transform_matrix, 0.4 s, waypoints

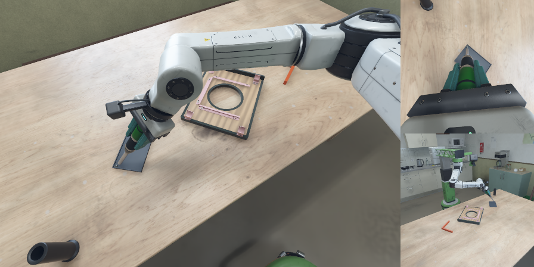R 774 183 149, 21 54 -81, 95 10 31, 31. Base. Head -31 59. Camera 500 160 546, 44 -27 -86, -52 -85 0
matrix: -0.250 0.945 0.211 0.774 0.835 0.100 0.541 0.183 0.490 0.311 -0.814 0.149; gripper: 0.031
base: 0.000 0.000 0.000
head: -0.546 1.033

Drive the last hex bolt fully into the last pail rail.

matrix: -0.369 0.877 0.308 0.753 0.613 -0.020 0.790 0.146 0.699 0.481 -0.530 0.101; gripper: 0.000
